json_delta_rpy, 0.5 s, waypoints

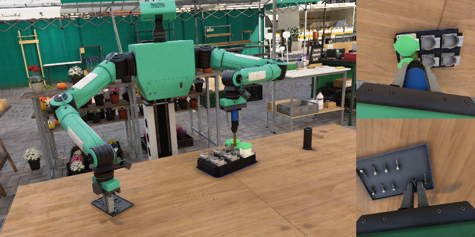R 667 -414 15, 0 0 -100, 90 43 0, 8. L 502 193 195, 1 2 -100, 0 -100 -2, 36. Base. Camera 1671 -445 600, -92 29 -27, 32 94 -7

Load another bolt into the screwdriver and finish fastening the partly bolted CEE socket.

{"right": {"position": {"x": -0.1, "y": 0.1, "z": -0.9}}, "left": {"position": {"x": -0.6, "y": -1.7, "z": 1.4}, "rotation": {"roll": 0.1, "pitch": 0.0, "yaw": 0.0}, "grip": 0.00}, "base": {"forward": 0.0, "left": -0.1, "turn_left": 0.0}}
